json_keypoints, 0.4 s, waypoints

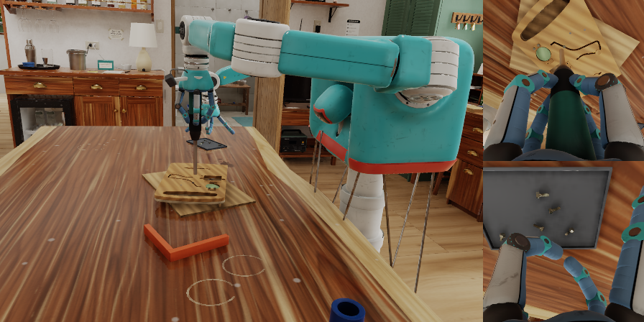R 414 -569 795, -1 -3 -100, -21 -98 3, 7, tips 0 -10 111, 93 0 111, 0 10 111, -96 0 109. L 473 -14 968, 0 -5 -100, 100 4 0, 20, tips 0 17 122, 17 0 122, 0 -17 122, -18 0 122. Base. Camera 477 953 1166, -12 -95 -30, -99 12 5
{"right": {"points": [415.9, -566.2, 915.3, 417.4, -556.0, 795.0, 411.6, -582.5, 795.7], "thumb": [0.0, -10.4, 111.0], "index": [92.9, 0.0, 111.5], "middle": [0.0, 10.2, 110.6], "ring": [-96.2, 0.0, 108.6]}, "left": {"points": [472.6, -8.5, 1087.4, 492.9, -13.5, 967.5, 452.4, -14.9, 967.5], "thumb": [0.0, 17.4, 122.3], "index": [17.0, 0.0, 122.2], "middle": [0.0, -16.5, 122.3], "ring": [-17.6, 0.0, 122.3]}, "base": [0.0, 0.0, 0.000]}

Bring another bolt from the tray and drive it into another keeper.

{"right": {"points": [415.8, -566.2, 915.3, 417.3, -556.0, 795.0, 411.6, -582.6, 795.8], "thumb": [0.0, -10.4, 110.9], "index": [96.3, 0.0, 108.2], "middle": [0.0, 10.3, 110.6], "ring": [-96.2, 0.0, 108.7]}, "left": {"points": [479.4, -12.3, 1070.8, 492.2, -17.6, 950.9, 466.7, -18.5, 950.9], "thumb": [2.0, -6.6, 107.3], "index": [-18.0, -6.0, 95.2], "middle": [8.0, 20.5, 93.3], "ring": [17.4, -2.0, 91.3]}, "base": [0.2, 0.0, 0.000]}
